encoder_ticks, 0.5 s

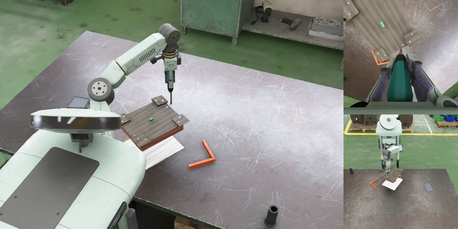R joints -37 121 84 64 63 108 -154, 793 -8 342, 0 -1 -100, 87 50 -1, 27. Torso joints 617. Base. Camera -470 -560 1448, 67 29 -69, 39 -92 -1
1632,3425,3004,2781,2766,3271,301,27,617,0,0,2048

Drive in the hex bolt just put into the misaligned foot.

1644,3424,3043,2684,2782,3286,263,0,617,0,0,2048
